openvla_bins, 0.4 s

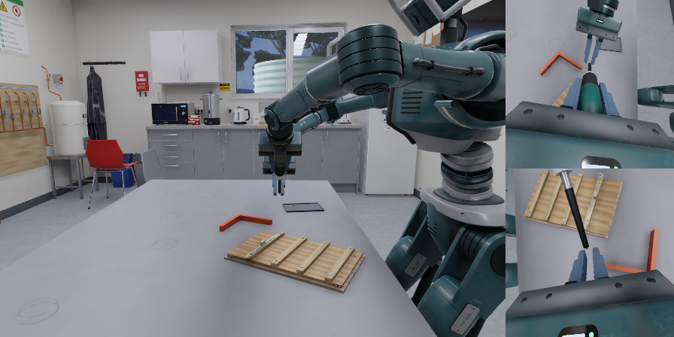R 86 75 1080, -5 89 -46, -100 -1 8, 13. L 77 -10 935, 6 56 83, 100 0 -7, 30. Base. Camera 404, -1 -98 -19

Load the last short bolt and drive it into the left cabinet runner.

129 125 146 129 124 129 36 127 120 117 95 128 131 0 128 128 128
